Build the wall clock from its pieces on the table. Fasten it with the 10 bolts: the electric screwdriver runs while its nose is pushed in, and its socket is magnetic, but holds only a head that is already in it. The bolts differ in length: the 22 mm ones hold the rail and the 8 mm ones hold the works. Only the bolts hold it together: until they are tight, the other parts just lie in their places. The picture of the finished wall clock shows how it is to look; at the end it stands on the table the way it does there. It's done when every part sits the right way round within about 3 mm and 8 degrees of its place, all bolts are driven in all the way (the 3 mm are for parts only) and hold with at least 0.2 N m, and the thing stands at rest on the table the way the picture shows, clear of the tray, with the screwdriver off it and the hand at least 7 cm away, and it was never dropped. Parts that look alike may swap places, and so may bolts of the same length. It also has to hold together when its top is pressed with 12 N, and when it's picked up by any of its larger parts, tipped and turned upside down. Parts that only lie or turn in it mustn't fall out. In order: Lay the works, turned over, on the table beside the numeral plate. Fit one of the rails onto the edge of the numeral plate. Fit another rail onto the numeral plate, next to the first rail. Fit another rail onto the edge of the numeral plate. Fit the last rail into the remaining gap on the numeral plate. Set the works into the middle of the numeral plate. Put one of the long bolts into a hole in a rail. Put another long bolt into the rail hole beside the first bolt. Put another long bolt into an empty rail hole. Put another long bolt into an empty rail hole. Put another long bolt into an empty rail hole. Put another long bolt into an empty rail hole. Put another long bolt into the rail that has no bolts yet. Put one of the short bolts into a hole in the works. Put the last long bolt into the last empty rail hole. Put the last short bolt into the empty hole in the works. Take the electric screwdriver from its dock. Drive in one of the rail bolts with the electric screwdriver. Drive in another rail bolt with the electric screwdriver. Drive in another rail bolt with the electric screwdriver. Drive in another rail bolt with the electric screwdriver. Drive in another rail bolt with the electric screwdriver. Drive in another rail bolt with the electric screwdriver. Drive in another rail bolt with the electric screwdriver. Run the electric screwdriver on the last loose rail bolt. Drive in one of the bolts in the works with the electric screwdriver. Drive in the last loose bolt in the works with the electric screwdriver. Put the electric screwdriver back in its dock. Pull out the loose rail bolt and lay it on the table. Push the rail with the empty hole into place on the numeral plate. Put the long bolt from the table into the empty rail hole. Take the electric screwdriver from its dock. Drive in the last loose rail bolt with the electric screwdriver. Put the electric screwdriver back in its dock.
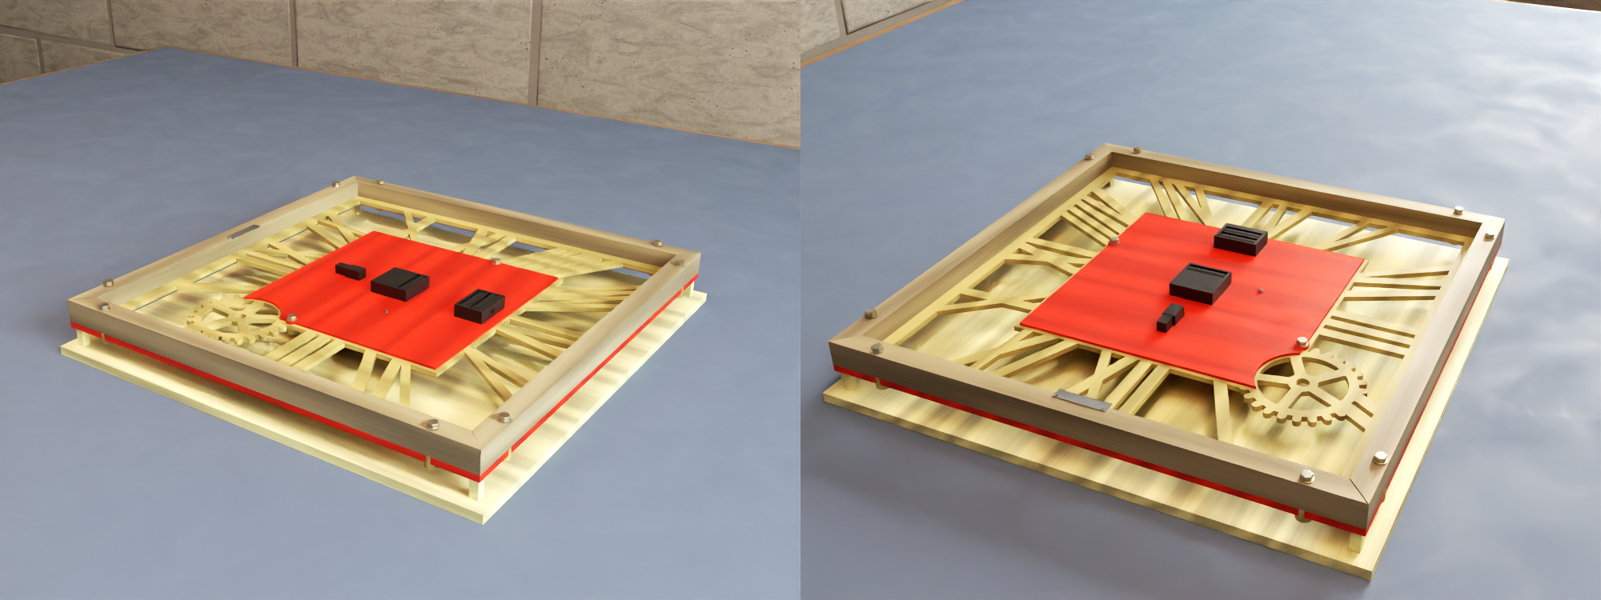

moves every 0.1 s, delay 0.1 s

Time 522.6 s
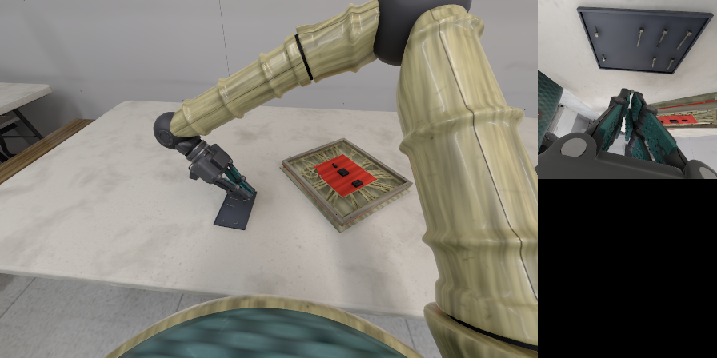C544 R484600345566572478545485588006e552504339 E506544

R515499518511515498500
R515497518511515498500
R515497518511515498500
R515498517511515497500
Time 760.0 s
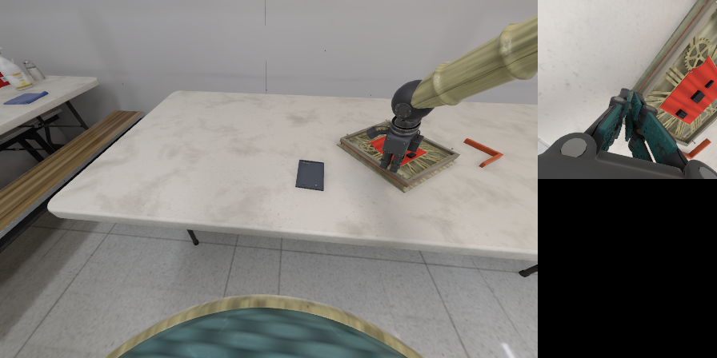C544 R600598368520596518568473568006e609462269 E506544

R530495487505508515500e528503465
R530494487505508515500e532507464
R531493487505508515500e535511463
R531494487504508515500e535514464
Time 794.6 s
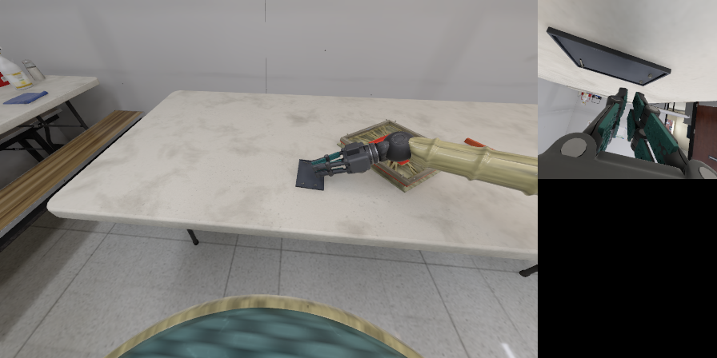C544 R541606372411544510486494401012e672559279 E506544

R499511491490500501503
R499509494494500501503
R499507498498500500497
R499508499
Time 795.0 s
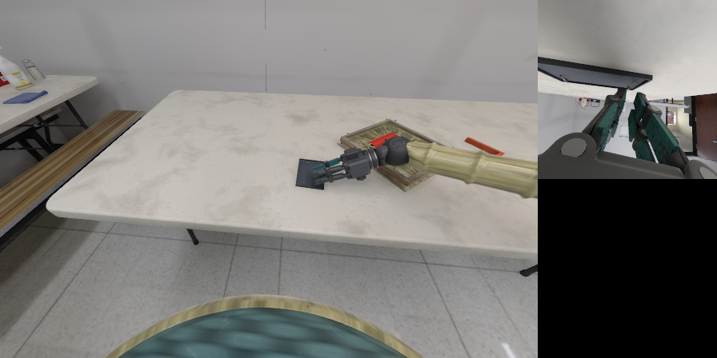C544 R541609369410543505486482403011e672560279 E506544

R500506500
R500503500
hold
R499500500
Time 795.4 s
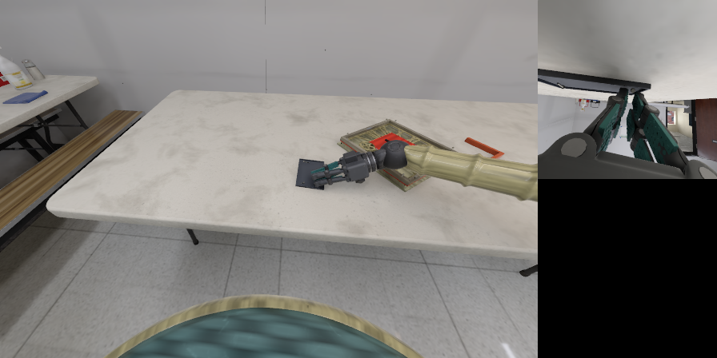C544 R541612369410543505486482403011e672560280 E506544

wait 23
R499500500500500500497
hold
hold
hold
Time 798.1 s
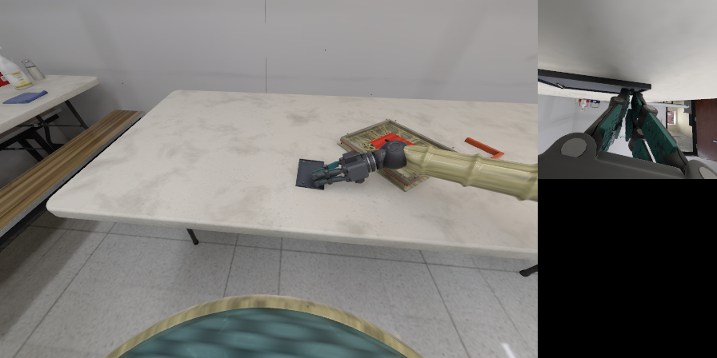C544 R541612369410543505486482403007e672560280 E506544

R500500501
R500500502
R499499503
R499499503
R500499503
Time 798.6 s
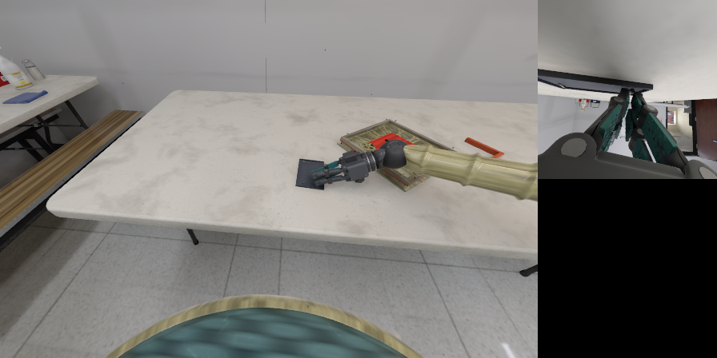C544 R541612370410543505486482403007e671560281 E506544

R500500503
R500500502
R500500501
R500500500500500500504
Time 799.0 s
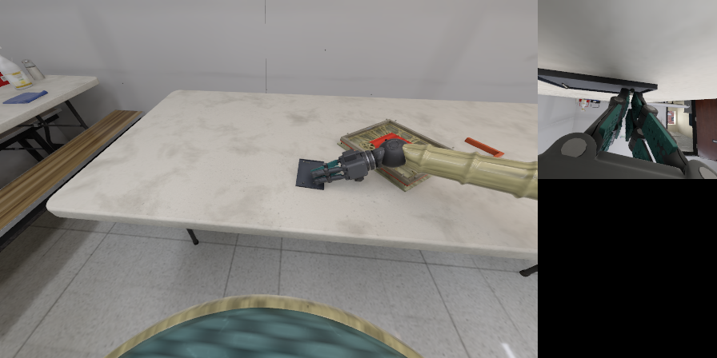C544 R541612371410543505486482403007e671560281 E506544

hold
R500497500
R500491501501500500500
R500487504505500499500
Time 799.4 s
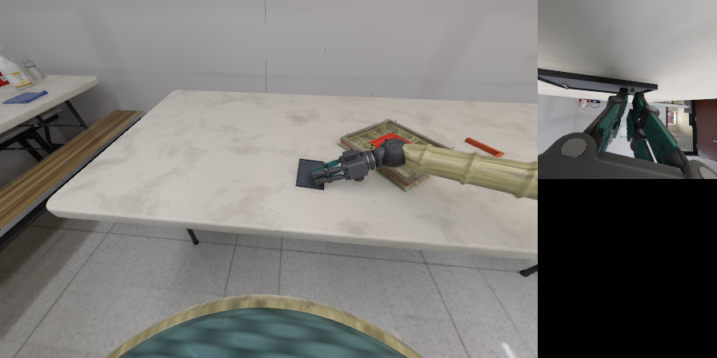C544 R541611371410543505486482403011e671560281 E506544

R500486509510500499500
R501487511512500499505
R502490509510500499500
R501493505506500499497
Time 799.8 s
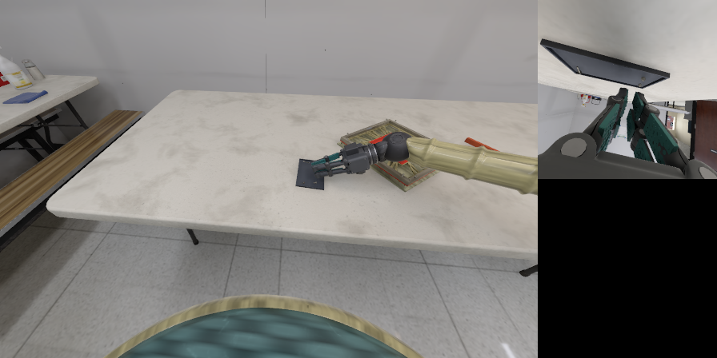C544 R542605375411543510486496401016e671558280 E506544

R500496502
R499499501501500500500
hold
hold
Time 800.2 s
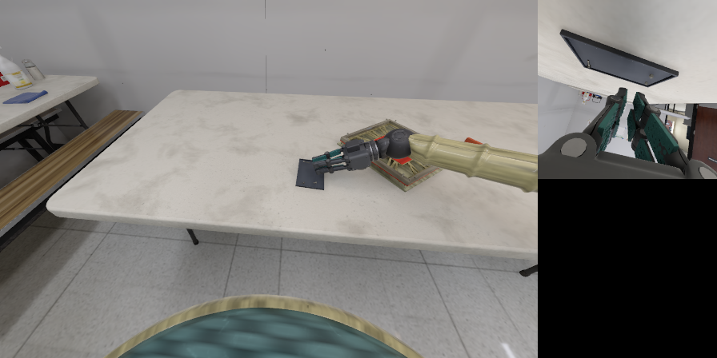C544 R542604376411544512487500401013e671558280 E506544

hold
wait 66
R499504495
R498509489
R498511486
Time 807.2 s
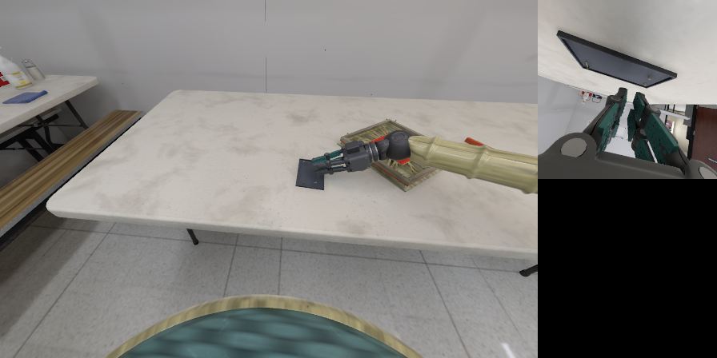C544 R542606374411543512486500401014e672559279 E506544

R498512487
R498511491
R499508496
R499506499
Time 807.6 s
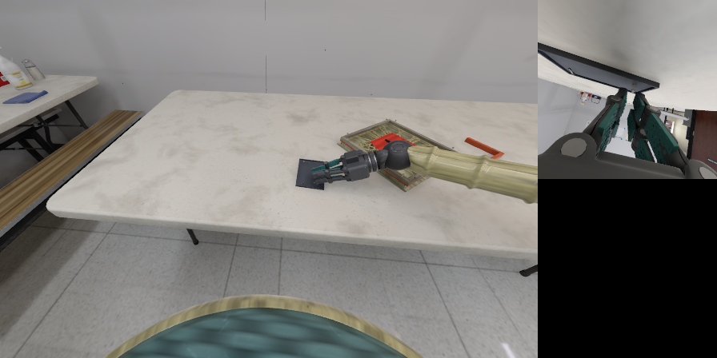C544 R541610370411543512486500401014e673561277 E506544

R499507500
hold
hold
R500500500
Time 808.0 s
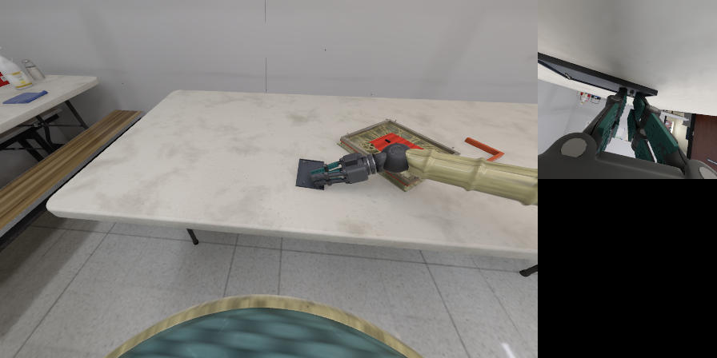C544 R541612370411543512486500401014e673561277 E506544

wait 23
R500500500500500500493
R500500500500500500493
R499500500500500500493
hold
hold
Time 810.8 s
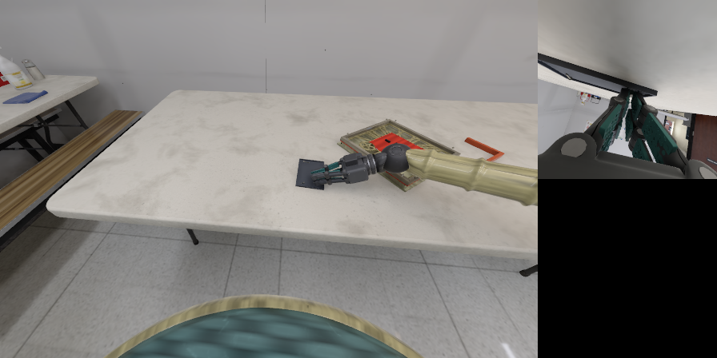C544 R541612370411543512486500401007e673562277 E506544

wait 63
R500498499
R500490499
R501479500500500499500
R507469504502499495500
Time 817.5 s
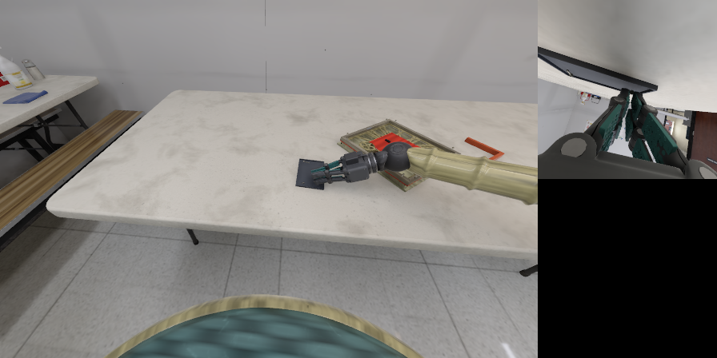C544 R541608370411544512486500401007e673559276 E506544

R515466509503497491500
R522475514504496487500e496477500
R526488518505495484500
R528496520506495482500
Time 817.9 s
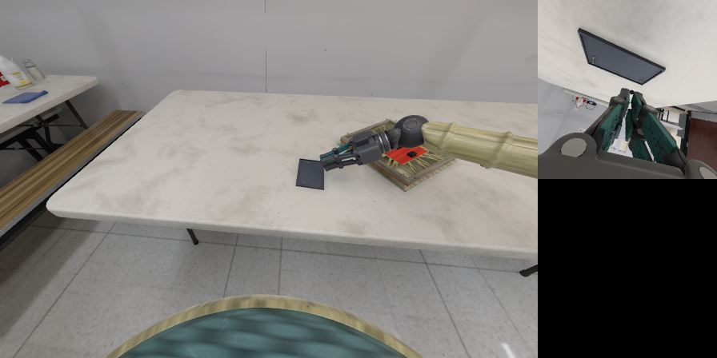C544 R550597375419558511492508401007e672549276 E506544

R529498520506494482500
R529498520505494482500
R529498521504494482500
R529497520504493481500
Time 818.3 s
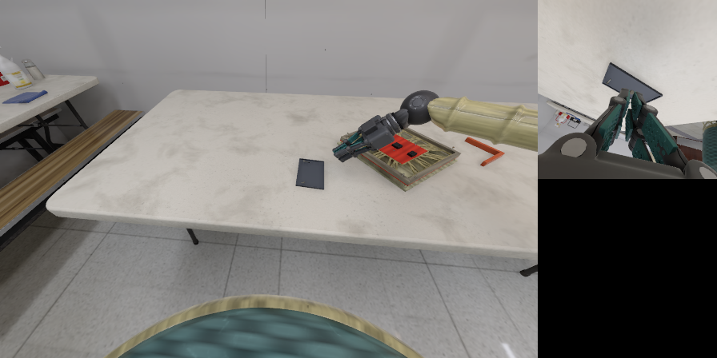C544 R563596384436576509504516401007e668540279 E506544

R529496519504492481500e489482513
R528496520504492482500
R528498520503492482500
R528497519502492482500
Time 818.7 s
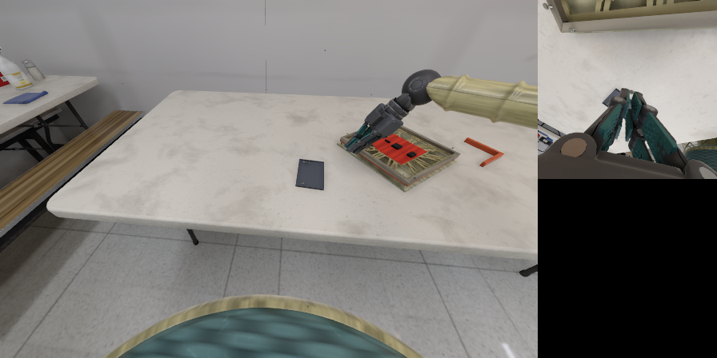C544 R576596392456590507520517404007e663534285 E506544

R528495518502492481500
R529495518501491481500
R529495518501491482500
R529495519500491482500e484487516
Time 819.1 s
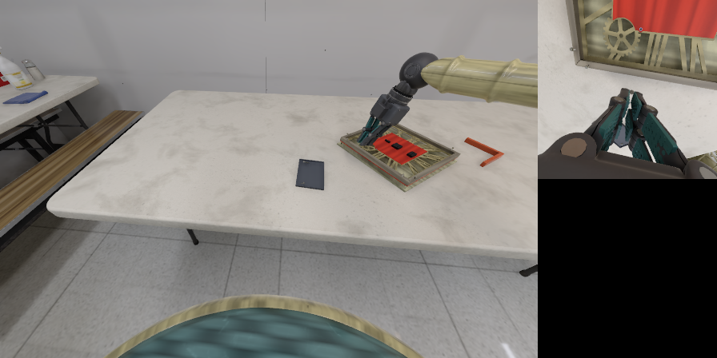C544 R589593399480598504536512407007e657526291 E506544

R529497519500491482500
R525502517499492485500
R519507513499494488500
R511508508500497493500
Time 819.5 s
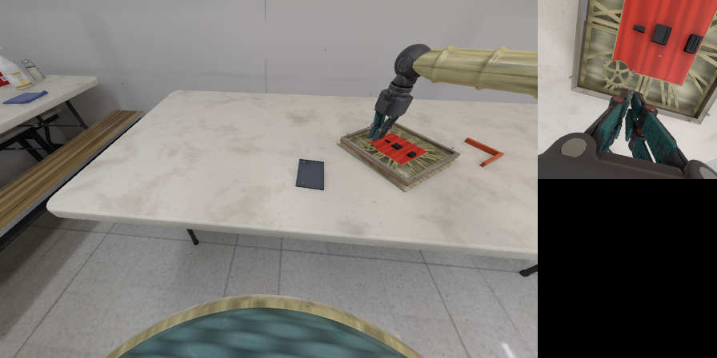C544 R600594406500600502547502412007e651522297 E506544

R504510503
R500517501
R499524500500500499500
R499525501e501511505
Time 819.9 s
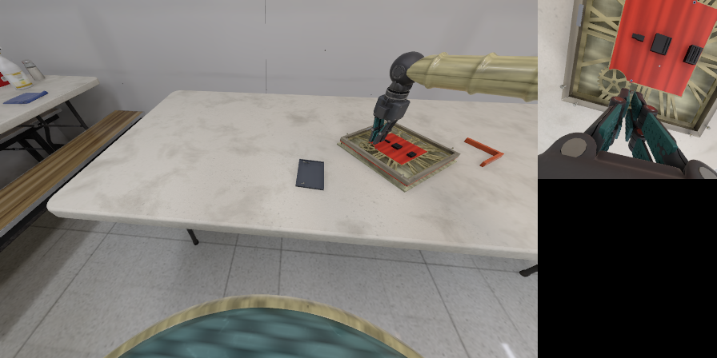C544 R601601407503600502548500412007e650524299 E506544

R499520501
R500512500
hold
hold
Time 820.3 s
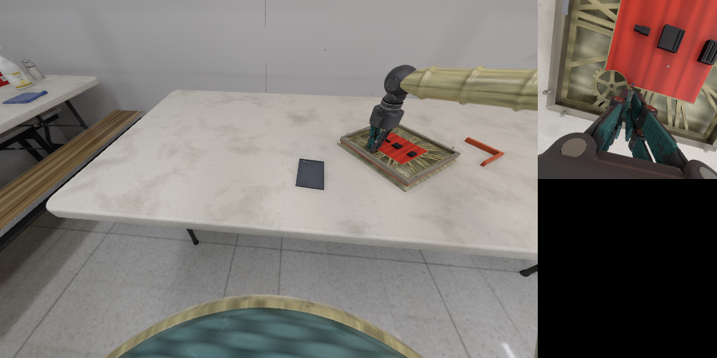C544 R601606407503600502548500412007e651526300 E506544

hold
hold
R499499500
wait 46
R500500500
R503501502
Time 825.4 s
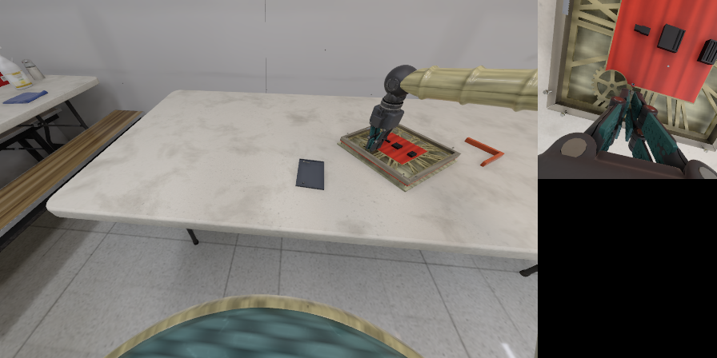C544 R601606407503600502548500412007e651526300 E506544

R506502504
R505503503
R503503501
hold
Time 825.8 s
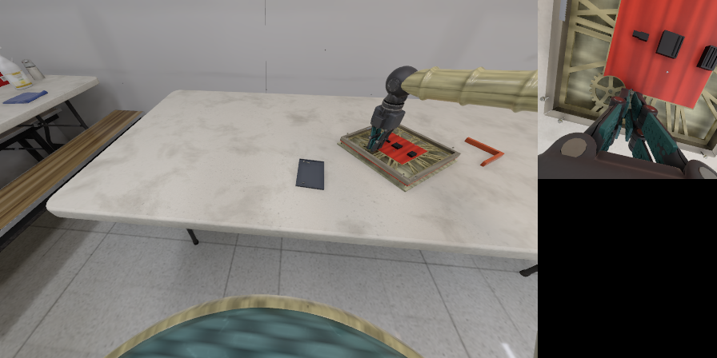C544 R603608408503600502548500412007e651527300 E506544

hold
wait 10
R500501499
R500502499
hold
